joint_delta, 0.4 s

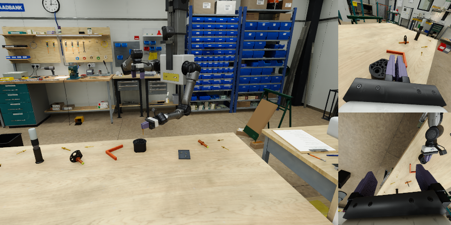R joints 88 5 -64 83 85 -115 76, 516 40 470, 0 0 -100, 0 100 0, 94. L joints 16 1 6 81 40 -15 139, 672 268 157, 100 -5 -6, -5 -100 0, 4. Torso joints 409. Base. Camera 1494 1293 689, -69 -65 -32, -68 73 -1

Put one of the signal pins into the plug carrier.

R500500500501500500501500 L579530447358553572485496 B500500500
